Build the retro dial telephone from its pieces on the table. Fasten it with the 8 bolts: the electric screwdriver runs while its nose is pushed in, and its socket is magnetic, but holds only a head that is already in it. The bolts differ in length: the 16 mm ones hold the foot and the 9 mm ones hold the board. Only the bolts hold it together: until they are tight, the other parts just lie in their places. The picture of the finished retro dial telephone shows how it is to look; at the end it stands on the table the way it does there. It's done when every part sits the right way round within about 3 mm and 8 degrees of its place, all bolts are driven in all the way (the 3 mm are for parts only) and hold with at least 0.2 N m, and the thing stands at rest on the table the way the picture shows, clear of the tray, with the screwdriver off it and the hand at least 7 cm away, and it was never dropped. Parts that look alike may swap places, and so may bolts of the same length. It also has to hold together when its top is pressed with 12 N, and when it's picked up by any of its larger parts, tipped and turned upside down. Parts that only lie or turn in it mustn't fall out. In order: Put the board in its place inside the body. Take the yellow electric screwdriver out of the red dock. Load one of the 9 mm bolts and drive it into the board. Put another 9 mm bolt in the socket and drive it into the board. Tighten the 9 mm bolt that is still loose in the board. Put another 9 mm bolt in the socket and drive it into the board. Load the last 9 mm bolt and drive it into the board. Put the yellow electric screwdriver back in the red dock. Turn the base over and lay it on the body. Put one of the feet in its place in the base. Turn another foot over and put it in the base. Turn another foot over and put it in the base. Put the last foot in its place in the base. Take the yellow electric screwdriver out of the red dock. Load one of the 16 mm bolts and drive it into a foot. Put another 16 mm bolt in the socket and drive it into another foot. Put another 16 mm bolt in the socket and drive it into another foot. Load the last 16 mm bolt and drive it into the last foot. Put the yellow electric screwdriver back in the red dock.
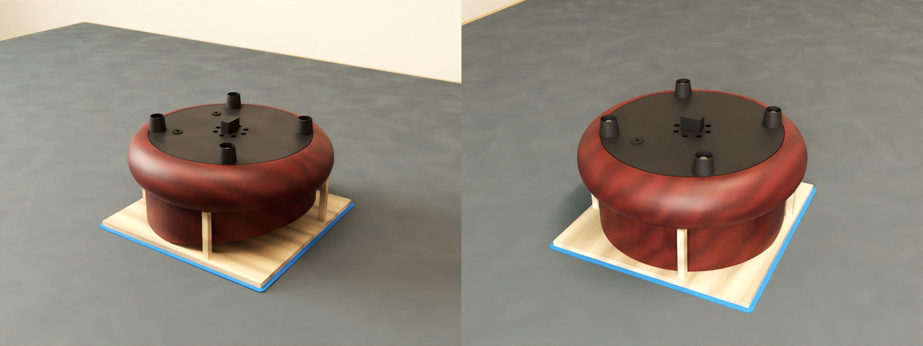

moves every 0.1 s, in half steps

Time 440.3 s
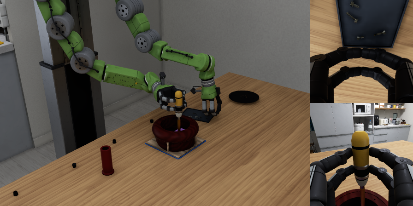C525 R517662603544499410410500456022t518480645i518518645m482519645r482481645e418633658 L561706660517598491547499588000t518505630i518494630m482494630r482506630e487629708

Ri499460475m499460476r499540477
R497498501i499460475m499460476r499540477
R497500501i499460475m499460476r499540477
R498500499i499460475m499460476r499540477
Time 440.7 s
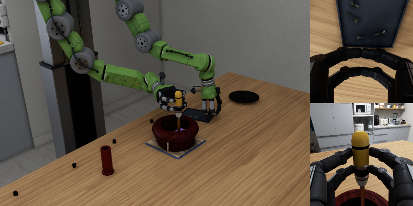C525 R517662603544499410410500456022t518480645i518518645m482519645r482481645e419633658 L561706660517598491547500588000t518505630i518494630m482494630r482506630e487630708

R496500498i499460475m499460476r499540477
R496500498i499460475m499460476r499540477
R498502499i499460475m499460476r499540477
R497500501i499460475m499460476r499540477
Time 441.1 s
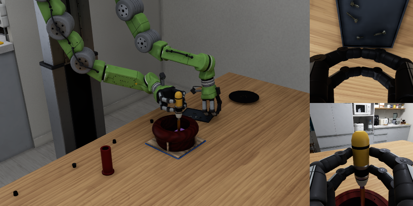C525 R517663602544499410410500456022t518480645i518518645m482519645r482481645e419632658 L561706660517598491547499588000t518505630i518494630m482494630r482506630e487629708

Ri499460475m499460476r499540477
Ri499460475m499460476r499540477
R498500499i499460475m499460476r499540477
Ri499460475m499460476r499540477
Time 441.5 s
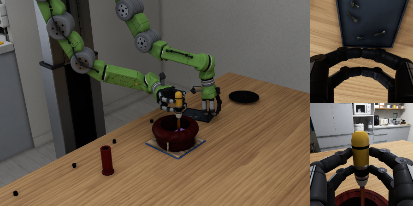C525 R517663602544499410410500456022t518480645i518518645m482519645r482481645e419632658 L561706660517598491547500588000t518505630i518494630m482494630r482506630e487629708

Ri499460475m499460476r499540477
Ri499460475m499460476r499540477
Ri499460475m499460476r499540477
Ri499460475m499460476r499540477
Ri499460475m499460476r499540477
Ri499460475m499460476r499540477
Ri499460475m499460476r499540477
Ri499460475m499460476r499540477
Ri499460475m499460476r499540477
Ri499460475m499460476r499540477
Ri499460475m499460476r499540477
Ri499460475m499460476r499540477
Ri499460475m499460476r499540477
Ri499460475m499460476r499540477
Ri499460475m499460476r499540477
Ri499460475m499460476r499540477
Ri499460475m499460476r499540477
Ri499460475m499460476r499540477
Ri499460475m499460476r499540477
Ri499460475m499460476r499540477
Ri499460475m499460476r499540477
Ri499460475m499460476r499540477
Ri499460475m499460476r499540477
Ri499460475m499460476r499540477
Ri499460475m499460476r499540477
Ri499460475m499460476r499540477
Ri499460475m499460476r499540477
Ri499460475m499460476r499540477
Ri499460475m499460476r499540477
Ri499460475m499460476r499540477
Ri499460475m499460476r499540477
Ri499460475m499460476r499540477
Ri499460475m499460476r499540477
Ri499460475m499460476r499540477
Ri499460475m499460476r499540477
Ri499460475m499460476r499540477
Ri499460475m499460476r499540477
Ri499460475m499460476r499540477
Ri499460475m499460476r499540477
Ri499460475m499460476r499540477
Ri499460475m499460476r499540477
Ri499460475m499460476r499540477
Ri499460475m499460476r499540477
Ri499460475m499460476r499540477
Ri499460475m499460476r499540477
Rt501527487i499460475m499460476r499540477
Ri499460475m499460476r499540477
Ri499460475m499460476r499540477
Rt500527487i499460475m499460476r499540477
Ri499460475m499460476r499540477
Ri499460474m499460475r499540477
Ri499460474m499460475r499540477
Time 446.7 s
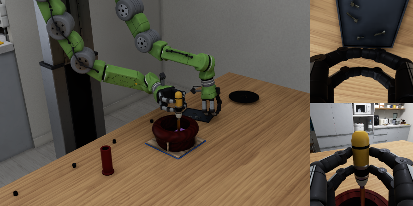C525 R517663602544499410410500456022t519480645i518518645m482519645r482481645e419632658 L561706660517598491547500588000t518505630i518494630m482494630r482506630e487629708

Ri499460475m499460476r499540477
Ri499460475m499460476r499540477
Ri499460475m499460476r499540477
Ri499460475m499460476r499540477
Ri499460475m499460476r499540477
R497502501i499460475m499460476r499540477
R497504501i499460475m499460476r499540477
Ri499460475m499460476r499540477
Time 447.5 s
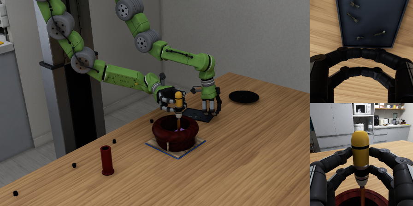C525 R517663602544499410410500456022t519480645i518518645m482519645r482481645e419632658 L561706660517598491547500588000t518505630i518494630m482494630r482506630e487629708

R496506498i499460475m499460476r499540477
Ri499460475m499460476r499540477
Ri499460475m499460476r499540477
R497506501i499460475m499460476r499540477
